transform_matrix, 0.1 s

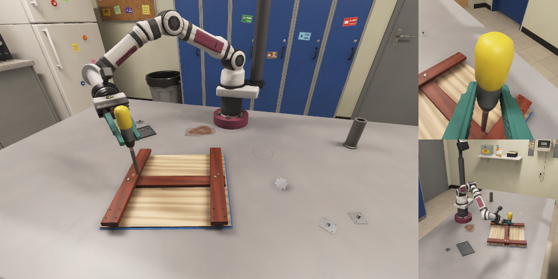R 520 -166 182, 50 70 -50, 81 -58 0, 29. Camera 867 158 434, -81 -26 -52, -29 96 -2
matrix: 0.288 0.815 0.503 0.520 0.410 -0.580 0.704 -0.166 0.866 0.003 -0.501 0.182; gripper: 0.029

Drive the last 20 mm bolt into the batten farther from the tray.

matrix: 0.234 0.883 0.406 0.506 0.436 -0.469 0.768 -0.121 0.869 -0.003 -0.495 0.191; gripper: 0.000
